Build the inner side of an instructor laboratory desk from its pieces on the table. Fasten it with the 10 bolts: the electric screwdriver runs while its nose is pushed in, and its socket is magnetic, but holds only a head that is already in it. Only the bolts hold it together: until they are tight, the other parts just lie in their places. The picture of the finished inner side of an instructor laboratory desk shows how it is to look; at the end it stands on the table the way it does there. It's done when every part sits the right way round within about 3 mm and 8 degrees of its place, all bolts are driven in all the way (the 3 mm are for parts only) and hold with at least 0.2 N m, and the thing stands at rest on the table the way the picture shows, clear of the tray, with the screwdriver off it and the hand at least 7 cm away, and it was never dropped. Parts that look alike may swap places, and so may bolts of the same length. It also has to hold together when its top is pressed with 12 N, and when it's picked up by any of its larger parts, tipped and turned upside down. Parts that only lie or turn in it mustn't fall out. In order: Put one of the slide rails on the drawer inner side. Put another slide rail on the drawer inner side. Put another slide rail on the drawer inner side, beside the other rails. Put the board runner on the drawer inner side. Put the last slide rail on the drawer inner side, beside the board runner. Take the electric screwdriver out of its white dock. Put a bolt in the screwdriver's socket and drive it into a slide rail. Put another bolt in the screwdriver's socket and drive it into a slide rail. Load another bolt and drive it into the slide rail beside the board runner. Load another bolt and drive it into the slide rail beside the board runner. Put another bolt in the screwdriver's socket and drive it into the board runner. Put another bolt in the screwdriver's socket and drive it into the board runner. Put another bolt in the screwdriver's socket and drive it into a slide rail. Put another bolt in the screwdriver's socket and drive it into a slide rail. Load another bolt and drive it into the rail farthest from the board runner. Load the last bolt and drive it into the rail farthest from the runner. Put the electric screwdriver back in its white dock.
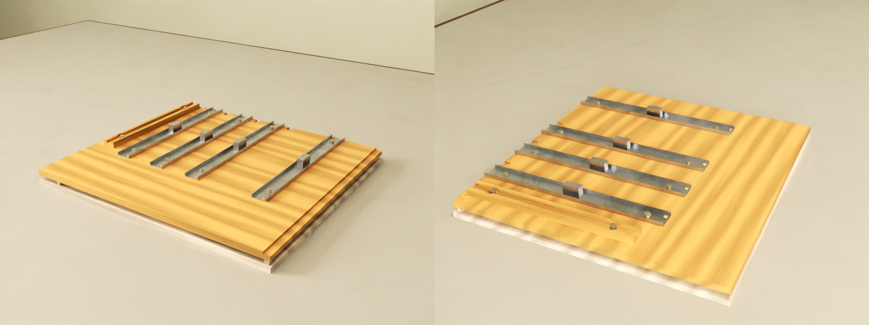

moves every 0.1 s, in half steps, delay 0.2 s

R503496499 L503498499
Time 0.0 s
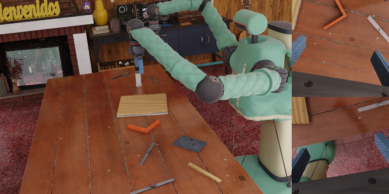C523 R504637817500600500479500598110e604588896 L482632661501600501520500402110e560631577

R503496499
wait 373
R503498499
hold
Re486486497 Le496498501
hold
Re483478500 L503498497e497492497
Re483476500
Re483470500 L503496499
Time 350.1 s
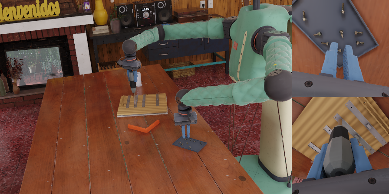C523 R466674734500600500416500555034e516626851 L536713622501600500400501494011e619615537

hold
hold
hold
hold
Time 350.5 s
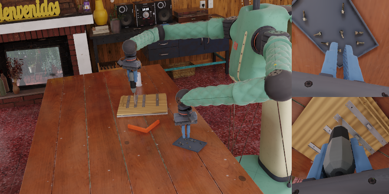C523 R466674734500600500416500555034e516626851 L536713622501600500400501494011e619615537

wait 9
R503500503
hold
R503498503
R505498504
hold
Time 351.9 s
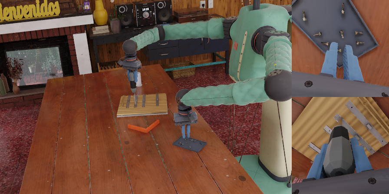C523 R466675735500600500416500555034e516627851 L536713622501600500400501494011e619615537

hold
R501494503
R501496503
hold
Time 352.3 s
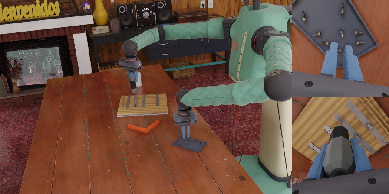C523 R467675735500600500416500555034e516627851 L536713622501600500400501494011e619615537

R500496500
hold
hold
hold
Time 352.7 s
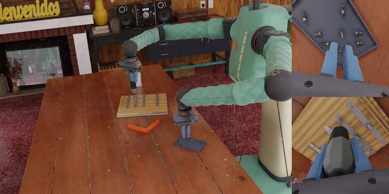C523 R466675735500600500416500555034e516627851 L536713622501600500400501494011e619615537

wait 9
R503498503
R501502503
R501506503
R501506503
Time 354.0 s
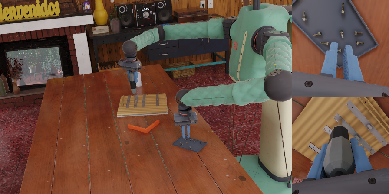C523 R466676735500600500416500555034e516627851 L536713622501600500400501494011e619615537

R501506503
hold
hold
hold
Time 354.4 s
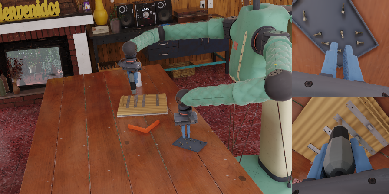C523 R466677735500600500416500555034e516628851 L536713622501600500400501494011e619615537

Re499532491
R503504503
R503506503
R501504503
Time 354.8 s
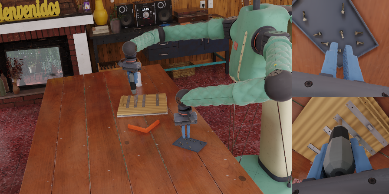C523 R466677734500600500416500555034e516630851 L536714622501600500400501494011e618615537

hold
hold
R501506503
hold
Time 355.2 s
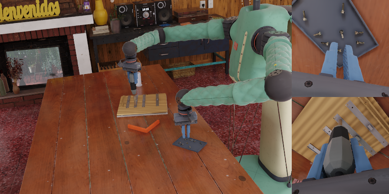C523 R466677735500600500416500555034e516631851 L536713622501600500400501494011e619615537

hold
hold
hold
R503506503
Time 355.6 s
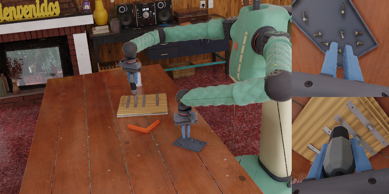C523 R466677735500600500416500555034e516631850 L536713622501600500400501494011e619615537

hold
hold
R501504503
hold
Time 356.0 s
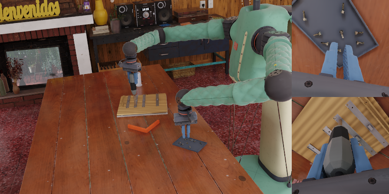C523 R466678735500600500416500555034e516631851 L536713622501600500400501494011e619615537

R501506503
hold
hold
hold
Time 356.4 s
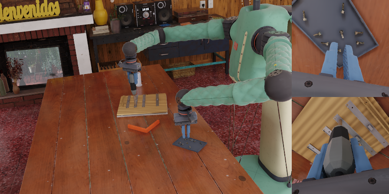C523 R466678735500600500416500555034e516631850 L536713622501600500400501494011e619615537

hold
hold
hold
R503506503
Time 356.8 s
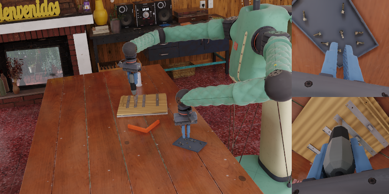C523 R466678735500600500416500555034e516631850 L536713622501600500400501494011e619615537

hold
hold
R501504503
hold
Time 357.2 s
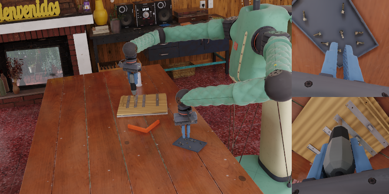C523 R466678735500600500416500555034e516631851 L536713622501600500400501494011e619615537

R501506503
hold
hold
hold
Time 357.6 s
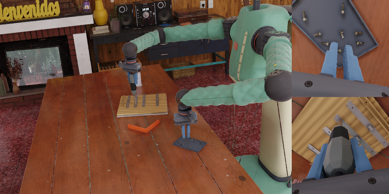C523 R466678735500600500416500555034e516632851 L536713622501600500400501494011e619615537

hold
hold
hold
R503506503
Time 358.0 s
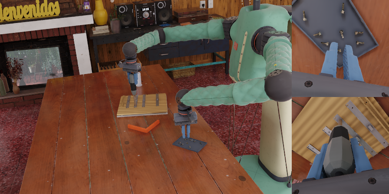C523 R466678735500600500416500555034e516632851 L536713622501600500400501494011e619615537

hold
hold
hold
hold
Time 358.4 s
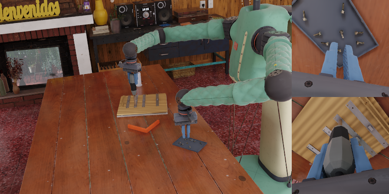C523 R466678735500600500416500554034e516632851 L536713622501600500400501494011e619615537

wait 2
L502498501500498500500
L501502498500492500500
L502508494498488499500
L503514491498486499500
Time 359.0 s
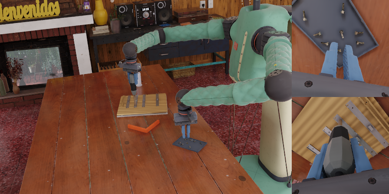C523 R466678735500600500416500555034e516632851 L536713622501600500400501494011e619615537

L503516492499486502500
L501514496
L500512500500496500500
L501510503
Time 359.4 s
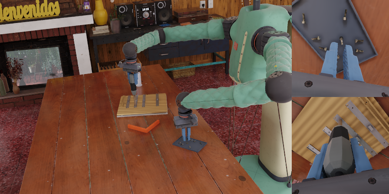C523 R466678735500600500416500555034e516632851 L536717620501600499401500484011e619616537

L501506503
L501504503
R501506503 L501504503
hold
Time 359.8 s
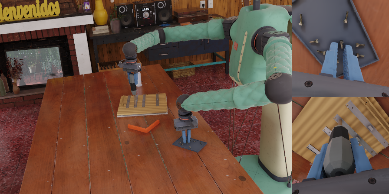C523 R466678735500600500416500555034e516632851 L536719620501600499402501482011e619618537

L502498501
hold
L502498501500500500489
hold
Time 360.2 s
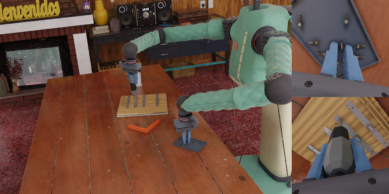C523 R466678735500600500416500555034e516632851 L536720620501600499402500482011e619618537

hold
hold
hold
hold
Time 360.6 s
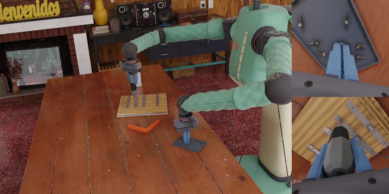C523 R466678735500600500416500555034e516632851 L536720620501600499402501482002e619618537

hold
hold
hold
hold
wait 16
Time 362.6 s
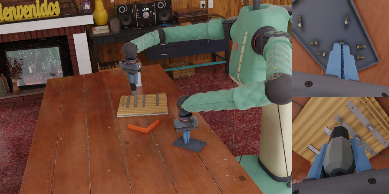C523 R466678734500600500416500555034e516632850 L536720620501600499402501482002e619618537

hold
R501504503
R501498503 L499494502
R503488503 L501488503
R503478503 L501478503e490490503
